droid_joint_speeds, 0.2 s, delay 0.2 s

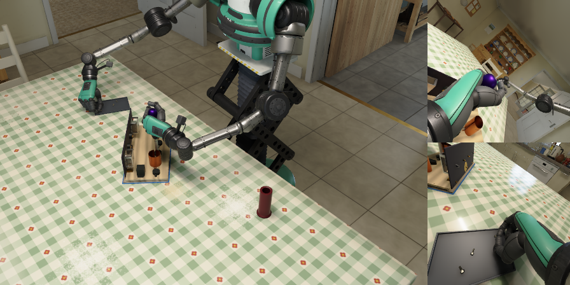R joints 46 27 -21 29 81 -67 -67, 554 -307 -1, -16 24 -96, 75 66 4, 0, tips 18 39 106, 20 52 108, 7 44 69, -10 41 61, -21 40 55. L joints 25 21 -23 67 128 -73 -15, 460 49 198, -50 -86 8, -86 49 -13, 0, tips 35 -64 103, 20 -37 69, 5 -36 69, -9 -31 64, -22 -30 63. Torso joints 318. Base. Camera 989 1219 1069, -43 -64 -63, -83 56 -1

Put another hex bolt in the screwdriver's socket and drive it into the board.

[0.00, 0.00, 0.00, 0.00, 0.00, 0.00, 0.00, 1.00, 0.000, 0.000, 0.000, 0.000, 0.000, 0.000, 0.000, 0.000, 0.000, 0.000, 0.000, 0.000, 0.000, 0.000, 0.000, 0.00, 0.00, 0.00, 0.00, 0.00, 0.00, 0.00, 1.00, 0.000, 0.000, 0.000, 0.000, 0.000, 0.000, 0.000, 0.000, 0.000, 0.000, 0.000, 0.000, 0.000, 0.000, 0.000, 0.000, 0.000, 0.000, 0.00]
